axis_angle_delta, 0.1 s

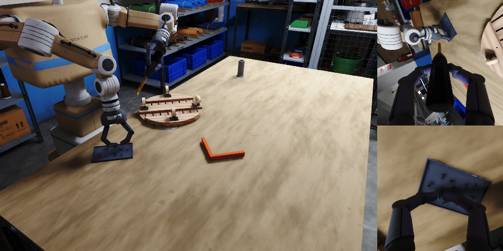R 470 -182 21, 19 -12 -97, -51 -86 0, 8, tips 0 -13 130, 0 12 130. L 453 67 263, 24 -80 -55, 7 58 -81, 26, tips 0 21 145, 0 -22 145. Base. Camera 1130 -748 606, -45 73 -51, 85 52 0

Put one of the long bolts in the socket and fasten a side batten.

right position: 0.0 0.0 -0.3; rotation: -0.08 0.11 0.99 0.5; gripper: 0.8; thumb: 0.0 0.1 -0.1; index: 0.0 -0.1 0.0
left position: 0.0 0.0 0.1; gripper: 1.1; thumb: 0.0 -3.1 -1.6; index: 0.0 4.5 -2.8
